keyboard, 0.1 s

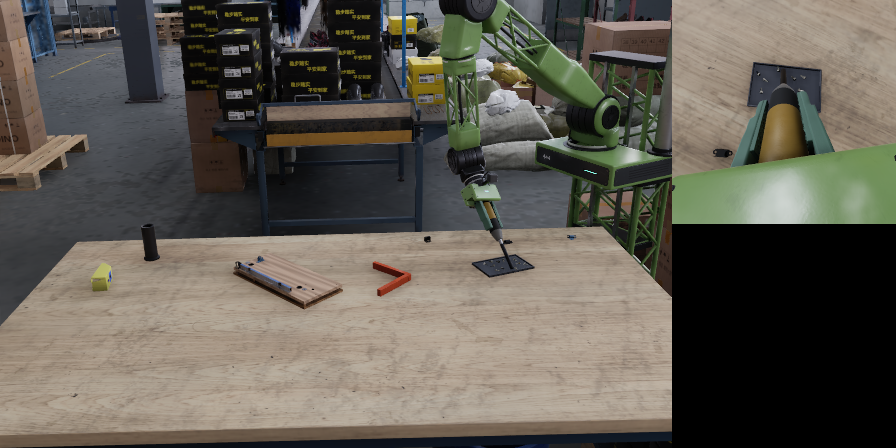R 436 752 1834, 26 70 -66, -79 -24 -56, 34. Base. Camera 845, -1 37 93, 100 3 0

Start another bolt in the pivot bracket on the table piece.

> i2 e6 l5 x11
